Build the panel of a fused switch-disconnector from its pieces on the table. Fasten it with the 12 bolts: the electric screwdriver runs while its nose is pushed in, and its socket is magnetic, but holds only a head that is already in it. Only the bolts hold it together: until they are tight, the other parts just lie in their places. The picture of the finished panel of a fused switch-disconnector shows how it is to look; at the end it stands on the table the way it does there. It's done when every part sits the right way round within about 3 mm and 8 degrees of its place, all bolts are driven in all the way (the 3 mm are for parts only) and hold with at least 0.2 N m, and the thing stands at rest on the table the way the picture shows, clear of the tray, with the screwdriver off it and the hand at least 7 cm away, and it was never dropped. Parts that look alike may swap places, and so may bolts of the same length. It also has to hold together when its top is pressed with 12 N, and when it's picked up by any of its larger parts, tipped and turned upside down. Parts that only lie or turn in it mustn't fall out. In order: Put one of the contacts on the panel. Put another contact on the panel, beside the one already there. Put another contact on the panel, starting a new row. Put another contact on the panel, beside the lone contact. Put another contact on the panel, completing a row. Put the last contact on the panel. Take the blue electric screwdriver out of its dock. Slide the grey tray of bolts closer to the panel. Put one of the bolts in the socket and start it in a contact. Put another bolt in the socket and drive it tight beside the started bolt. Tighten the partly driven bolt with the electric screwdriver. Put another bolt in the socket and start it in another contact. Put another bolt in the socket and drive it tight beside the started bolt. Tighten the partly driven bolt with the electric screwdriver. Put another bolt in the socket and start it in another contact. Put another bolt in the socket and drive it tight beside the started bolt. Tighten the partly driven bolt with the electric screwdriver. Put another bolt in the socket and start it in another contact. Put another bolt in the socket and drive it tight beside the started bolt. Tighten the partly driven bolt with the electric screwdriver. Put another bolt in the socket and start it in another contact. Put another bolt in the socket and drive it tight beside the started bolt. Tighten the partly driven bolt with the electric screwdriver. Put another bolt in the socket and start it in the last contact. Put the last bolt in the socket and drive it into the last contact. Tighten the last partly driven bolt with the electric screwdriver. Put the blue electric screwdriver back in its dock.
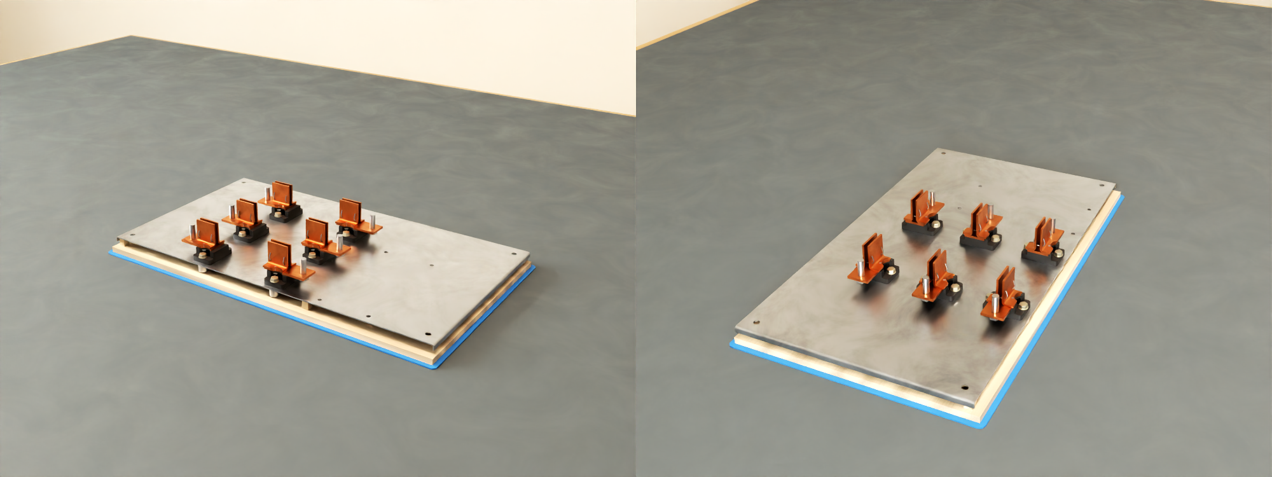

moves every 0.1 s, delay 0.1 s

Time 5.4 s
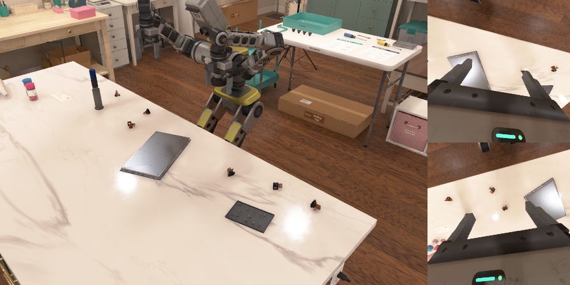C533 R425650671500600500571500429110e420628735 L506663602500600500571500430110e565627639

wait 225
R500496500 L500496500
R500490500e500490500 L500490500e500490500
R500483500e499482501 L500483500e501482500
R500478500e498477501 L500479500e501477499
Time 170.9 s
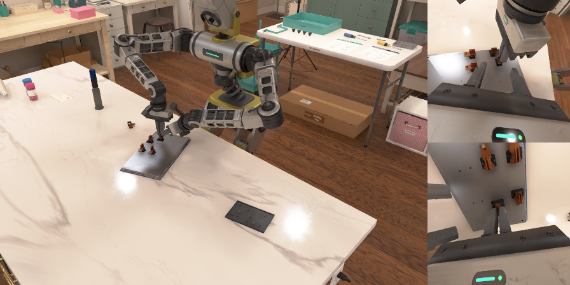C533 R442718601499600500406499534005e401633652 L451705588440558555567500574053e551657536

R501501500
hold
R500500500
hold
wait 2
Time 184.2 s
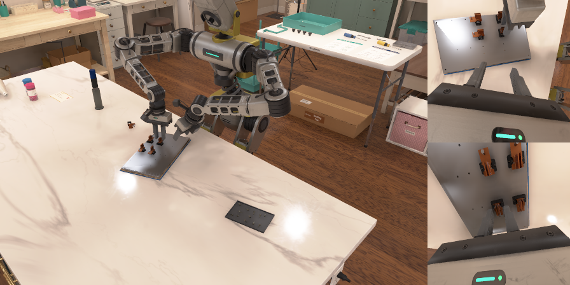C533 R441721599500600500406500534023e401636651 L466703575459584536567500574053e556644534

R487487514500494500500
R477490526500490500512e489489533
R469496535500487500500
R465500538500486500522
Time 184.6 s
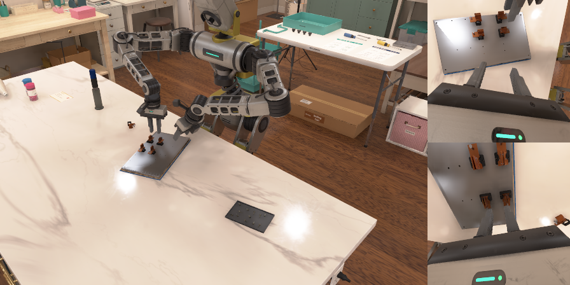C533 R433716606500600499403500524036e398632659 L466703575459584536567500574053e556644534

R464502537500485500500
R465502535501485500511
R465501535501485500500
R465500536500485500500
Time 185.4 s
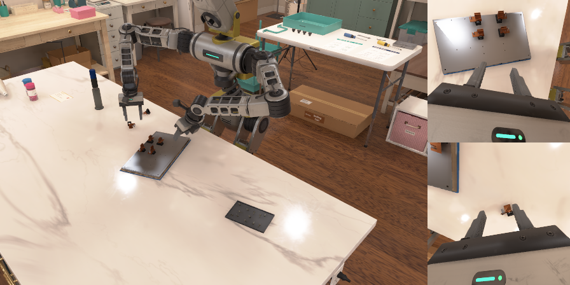C533 R403718636500600500402500481058e397634701 L466703575459584536567500574053e556645534

R489509514500495500500
R497509505e501507503
Le499497500
Re500502500
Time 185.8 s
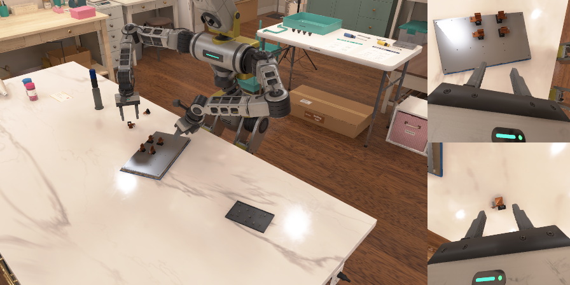C533 R399721642500600500403500474058e399636708 L466704575459584536567500574053e556645534

hold
hold
hold
hold
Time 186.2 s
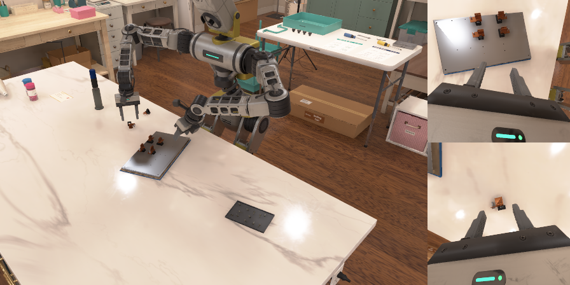C533 R399721642500600500403500475058e399637708 L466703575459584536567500574053e556644533

hold
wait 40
R500500500500499500494
R501507501
R501517503500499500496
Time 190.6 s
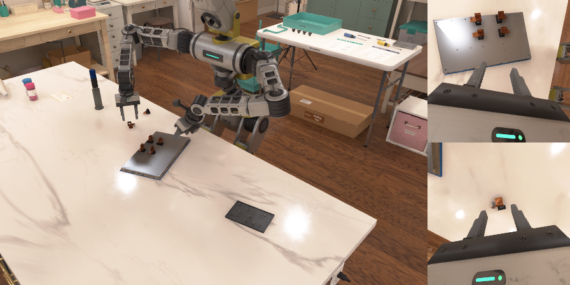C533 R399721641500600500404500474052e399637708 L466703575459584536567500574053e556644534

R501522503
R500522500500500500493
R500516499
R500508500
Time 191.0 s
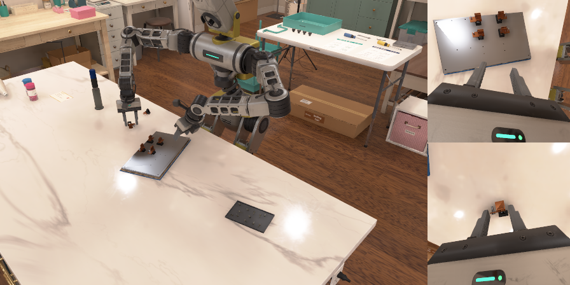C533 R399730642500600500404500473041e398639705 L466703575459584536567500574053e556644534

R501503500
hold
hold
R500500500500500500489
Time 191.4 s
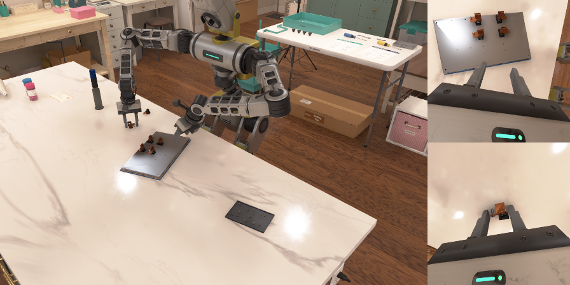C533 R399731642500600500404500473041e398640705 L466703575459584536567500574053e556644534

hold
hold
hold
R500500500500500500494
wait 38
R500498500 L499499501499502501486
R500494500 L496497504494508505500
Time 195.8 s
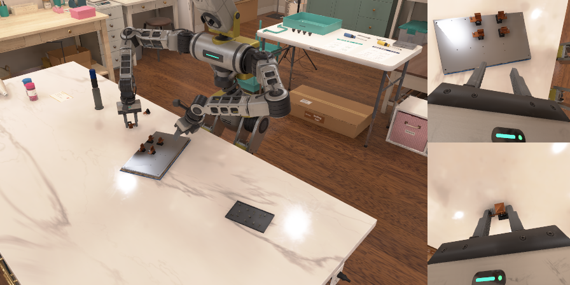C533 R399731642500600500404500473035e398640705 L466703575459584536567500574053e556644534

R502487500499499500500 L493494507488514510484
R506478495497497498500 L490491511483520514500
R512473487493493493500 L488490515480524517500
R522476472485486486500 L485489516479526519500e487493500
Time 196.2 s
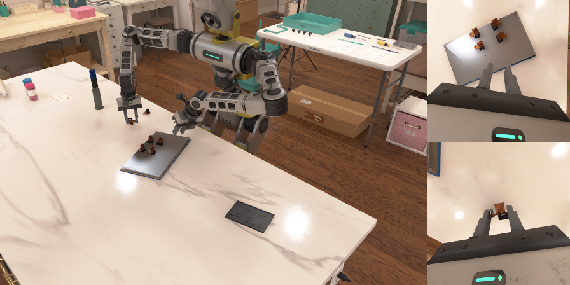C533 R401724640502600496405501470035e399638707 L462700579454584530580525554026e554643533

R532481460478481480500 L484488517478527519500
R537482454475479478500 L485488517478527519500
R537481454474478477500 L485490518479526519500
R535481454474478477500 L482493517480524517500
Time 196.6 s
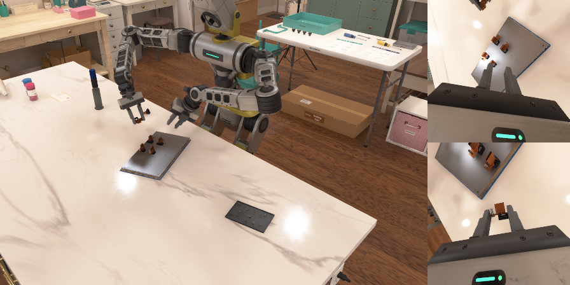C533 R415715624535590472419514443035e399638707 L456696586442578524581559506026e548641533

R534481456474478477500 L480499516483520514500
R535481459474478477500 L483505511491512509500
R535481461474479478500 L489508506
R535483465477481480500e499528460 L495506502
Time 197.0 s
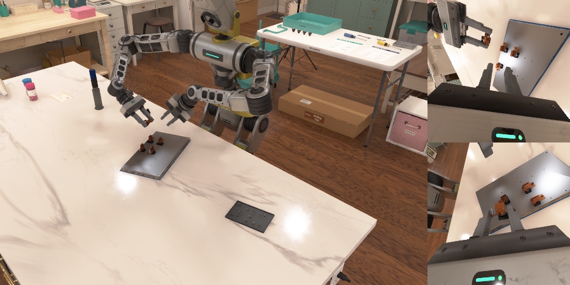C533 R430707606572558463448510415035e396646696 L448696592435572524567570475026e540643534

R533488471482485484500
R526495480490491491500 L500500500500500500500
R518502490
R508503496499500500500
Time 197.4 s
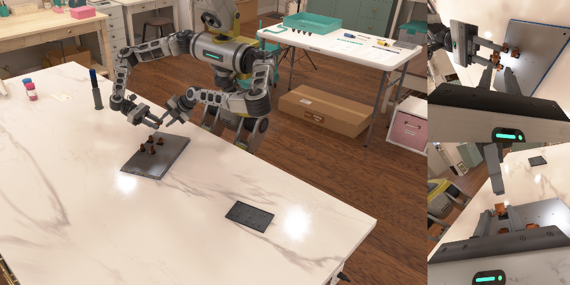C533 R443703596588535468466500406035e397657681 L447697592435572524567570475026e539644534

hold
R500500500
hold
hold
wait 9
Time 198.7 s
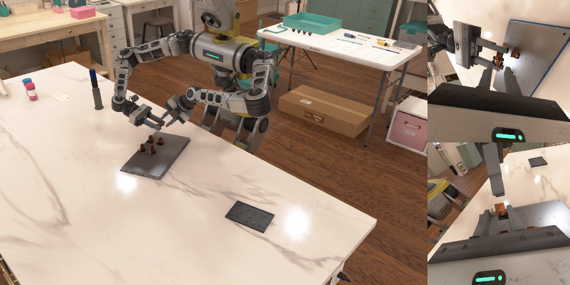C533 R444704595588535468466499406035e397658680 L447697592435572524567570475026e539644534

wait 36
L500500500500500500493
L497502502
L492506504500500500496
L491508504
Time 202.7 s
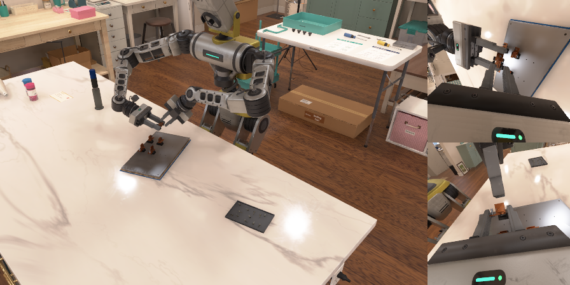C533 R445704595588535468466499406035e397658680 L447697592435572524567570475014e538645535

L494506502500499501496
L497504500e497500501
L499502500500500500500
L499501500
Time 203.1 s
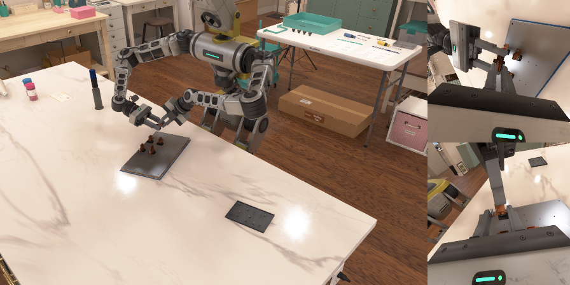C533 R444704595588535468466499406035e397657680 L444700593434571524567570475011e535646535

L499502500
L499502500
L500501500500500500503
hold
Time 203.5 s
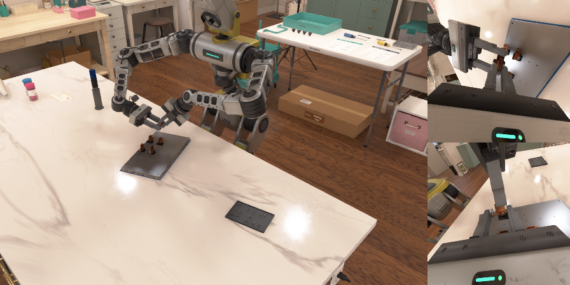C533 R444704595588535468466499406035e397657680 L444701593434571524567570475011e535646536

L500500500500500500492
hold
hold
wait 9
R500500500500500500518
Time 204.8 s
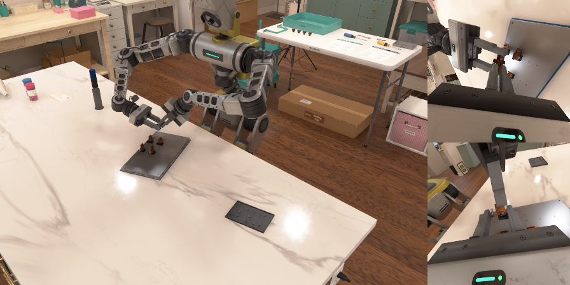C533 R445704595588535468466499406035e397657680 L444700593434571524567570475006e535646536

hold
hold
hold
hold
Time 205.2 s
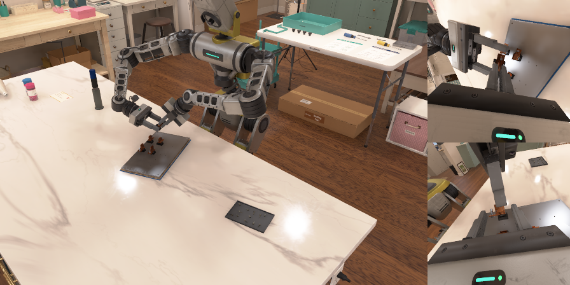C533 R444704595588535468466499406053e397657680 L444701593434571524567570475006e535646536

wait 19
R497499501 L502498500
R490497503 L506494499
R482494509504502500500 L509494497498500496500
R474493518511506499500 L511500495495500487500
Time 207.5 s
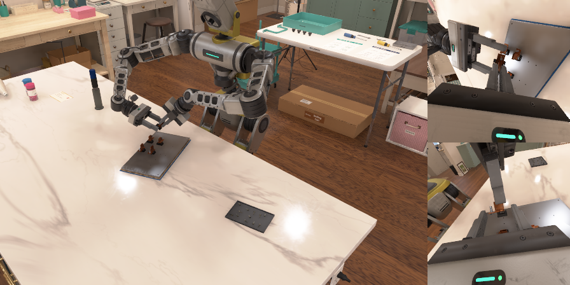C533 R443703596588535468466499406053e397657681 L445699593434571524567570475005e536646535

R474495526520511499506 L510510495491500478500
R482501531529515499500 L507519495489500470500
R490505533534518498500 L506525496487500466500
R492507535535519498500 L505528497487500466500
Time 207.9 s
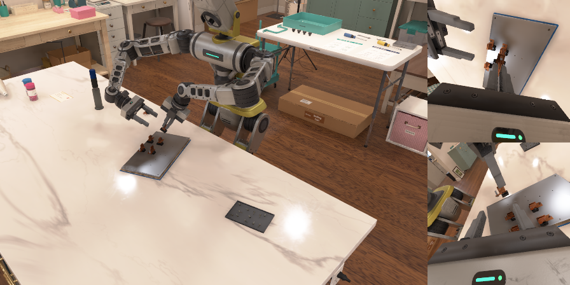C533 R433702606583544466452525416059e396650691 L449703591458590515584544469005e525636538

R491507536535520498500e504479527 L504528499489500472500
R490509535535521498500 L503527500494500483500
R490509534534523499500 L502523499497500492500
R491509535533524499500 L501517500
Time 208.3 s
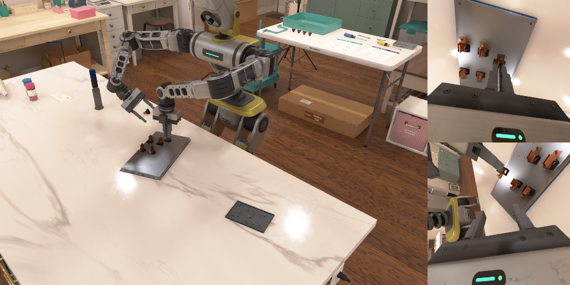C533 R429705621574559469433560456059e398642703 L451715590497600501594503465005e506636548

R491508535531525500500 L500509500
R491508535530527500500 L500504501
R490507535529528501500
R489507535528529501500 L500500500
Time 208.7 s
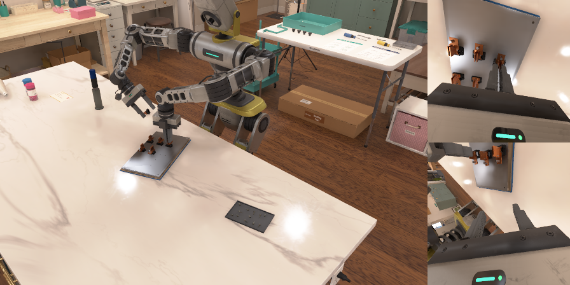C533 R424709636563573474427567515059e402639715 L451720590500600500594500465005e505639550

R489507535527531502500
R489507535526532502500
R490506535524532503500
R490507534522533504500
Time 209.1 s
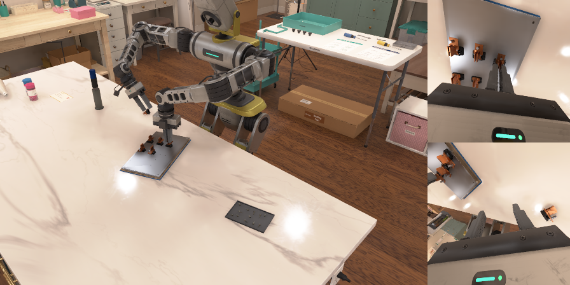C533 R419712651549585480445548568059e410639727 L451720590500600500594500465005e505639549

R490507534521534504500e523506524
R490508534521535505500
R490508533520534505500
R492508530517531505500e517502513
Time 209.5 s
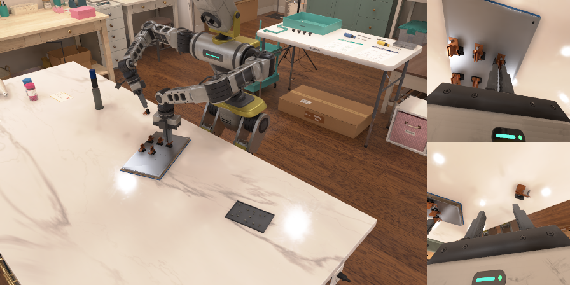C533 R415715666534593487486519597059e419641738 L451720590500600500594500465005e505639549

R494509523513523504500
R497511513507512502500
R500510506503504500500
R500506502501501500500
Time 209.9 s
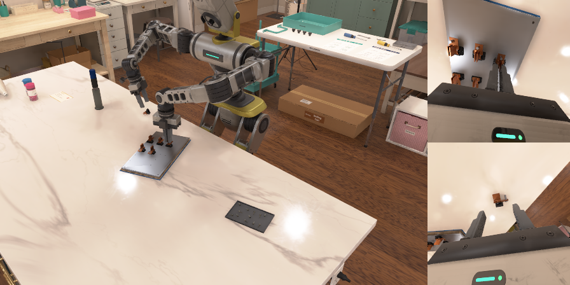C533 R412719676525597494519501598059e424641742 L451720590500600500594500465005e505639549

hold
hold
hold
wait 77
R501504500500500500494 L501500501
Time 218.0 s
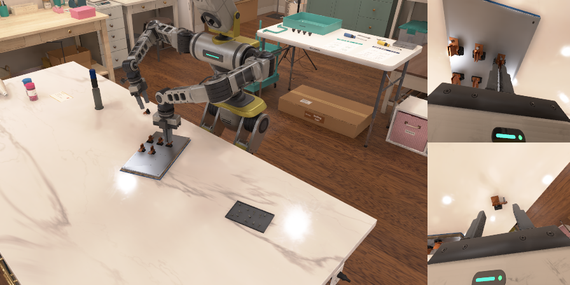C533 R412720676525597495520500598059e423641741 L451720590500600500594501465005e505639549

R503513501 L501501502499500500500
R505520501500500500494 L502502503
R505521500 L502503504499500500500
R504516499500500500493 L501503503499500500500
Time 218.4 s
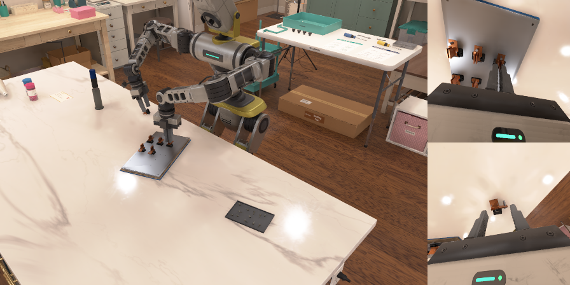C533 R413726676525597495520500598049e422641740 L451721591500600499594500465005e505639550

R502509500 L501503501
R501504501500500500489 L501503500
R501501500
L500502501
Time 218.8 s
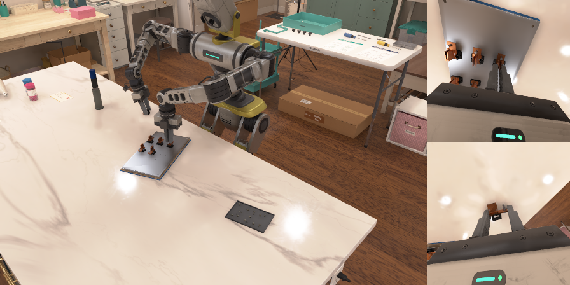C533 R414730676525597495520500598037e420640738 L452722592499600498594500465005e504640550

L499502501
L499502501500500499515
L499502501500500500507
hold
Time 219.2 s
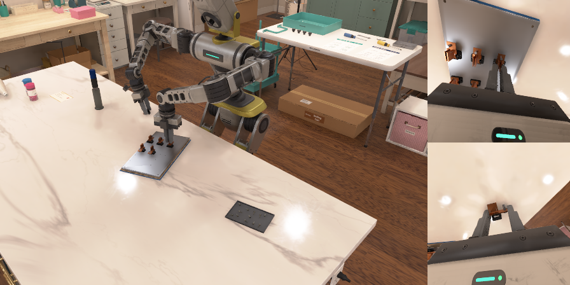C533 R414730676525597495520500598037e420640738 L452722592500600498594499465019e504640550

hold
L500500500500500500511
hold
hold
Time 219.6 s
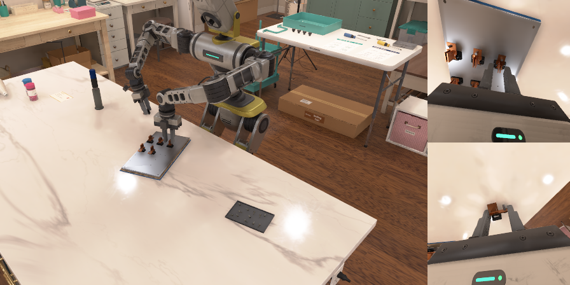C533 R414730676525597495520500598037e420640738 L452722592500600498594500466023e503640551

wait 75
R500498501 L500497500
R501493501 L501491500
R502486498499498501500 L501484499503502504500
R503478493497493501500 L500478497508506512500
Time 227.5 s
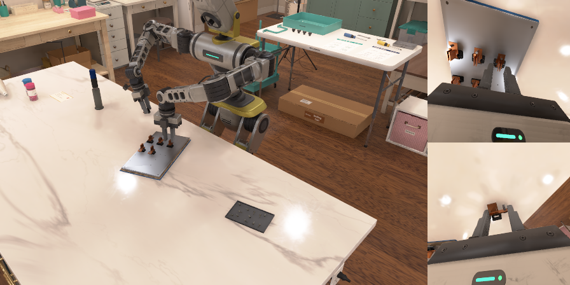C533 R415728676525597495520500598037e421640739 L452720592499600499594500465023e504639550

R506475483493485500500 L499473495513509520500
R509480470487475500500 L499472494517512525500e557500468
R511487461483467500500e484499486 L499471495519513528500
R512489460481465501500 L499470496519514529500
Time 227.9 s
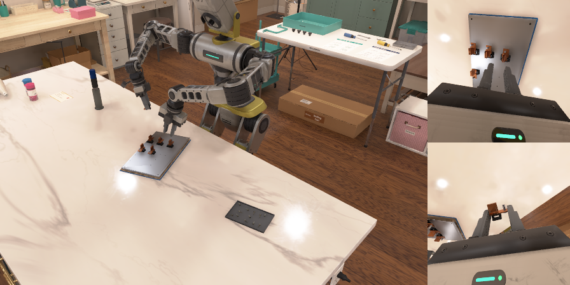C533 R418719667527596488492514599037e421641740 L451708590470593521582536456023e521637540

R512489460481465502500 L499472498519513528500
R512491461481465502500 L497478500518512526500
R511491460480466503500 L493486502513509520500
R510492460479467504500 L491499505506505511500
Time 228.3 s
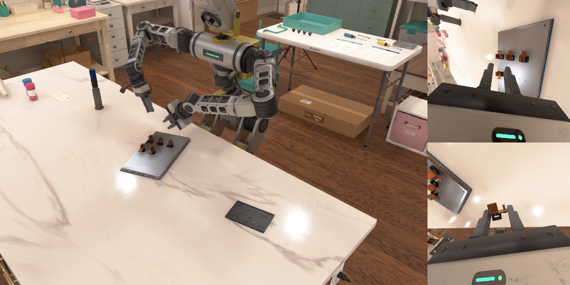C533 R423714650534592478444538574037e412639731 L451697589444566550551575458023e545645534

R511491460478467506500 L492506506
R511489460478467507500 L496505504
R512488460477468507500
R512488459477468508500
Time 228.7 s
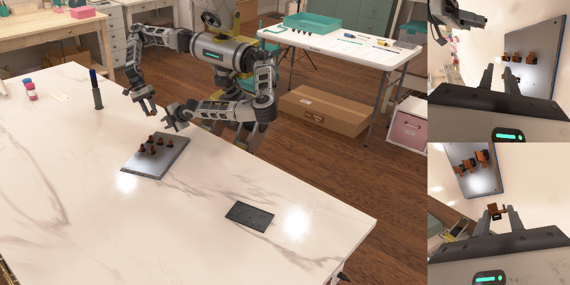C533 R428710633540586468416548524037e405639720 L448698591441561553545579459023e545650535

R512489458476469509500e485498470
R511489459476470510500
R511489461475471511500
R511489461475471512500
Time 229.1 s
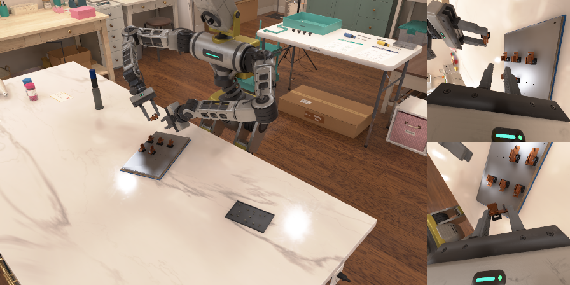C533 R434705615546579459412535468037e399639707 L448698591442561553545579459023e545650535

R512490462476473511500
R513494465478475510500
R513500472483481508500 L500500500501500500505
R512506482491491504500
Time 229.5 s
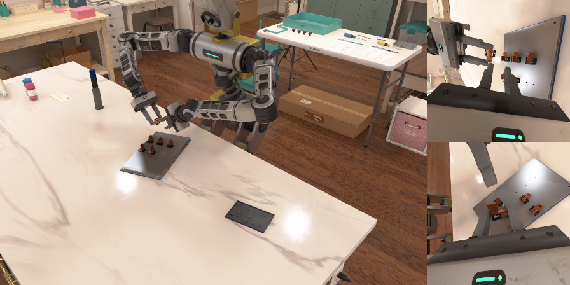C533 R440702599552571453430505429037e396642695 L448698591442561553545579459023e545650535

R508508491497498501500 L500500500500500500500
R504505497 L500500500499500500497
hold
hold
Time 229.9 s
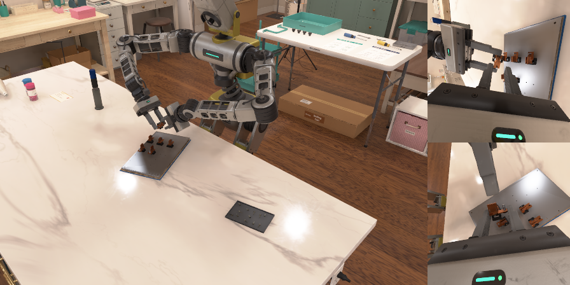C533 R443705596553569452433500426037e395645689 L448698591442561553545579459025e545650535

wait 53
L498502503501499499493
L495506508502498498500
L494508510502497498489
L495505507
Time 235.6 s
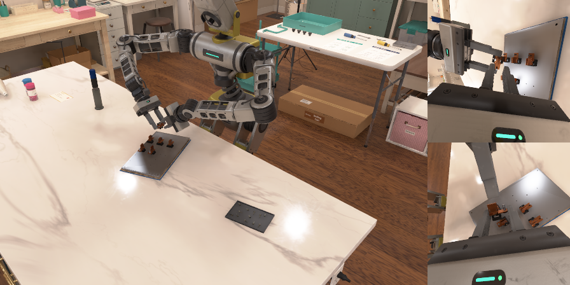C533 R443705596553570452433500426037e395645689 L447700593442561553547579461018e544651535

L497502503500500500497
L498501502
L499501502500500500497
L499501501
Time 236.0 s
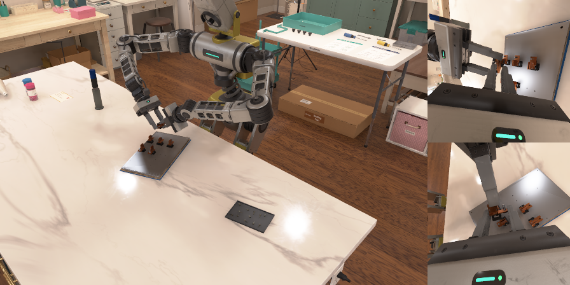C533 R443705596553570452433500426037e395645689 L445701595442562553548579462011e541651535

hold
L499501500
hold
hold
L500501500500500500503
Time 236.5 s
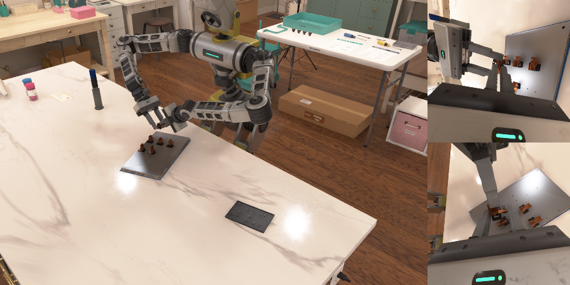C533 R443705596553570452433500426037e395645689 L445701595441561553548579462007e541652535

L500500500500500500503
R500500500 L500500500500500500496
hold
hold
